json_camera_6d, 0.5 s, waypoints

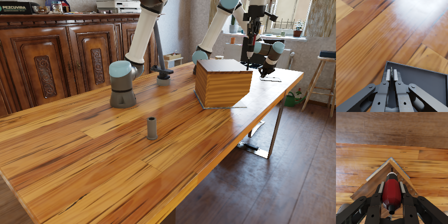R 410 -353 1050, 1 90 43, -61 34 -72, 30. L 747 -289 1685, 1 53 85, 100 1 -2, 6. Camera 489, 1 -90 -43
{"right": {"position": [0.410, -0.353, 1.050], "rotation": [0.795, 0.256, -0.550, -0.607, 0.344, -0.717], "gripper": 0.030}, "left": {"position": [0.747, -0.289, 1.685], "rotation": [0.020, -0.849, 0.528, 1.000, 0.011, -0.021], "gripper": 0.006}}

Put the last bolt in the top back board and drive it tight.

{"right": {"position": [0.410, -0.351, 1.051], "rotation": [0.790, 0.259, -0.556, -0.614, 0.342, -0.712], "gripper": 0.020}, "left": {"position": [0.746, -0.289, 1.685], "rotation": [0.021, -0.849, 0.528, 1.000, 0.011, -0.021], "gripper": 0.000}}
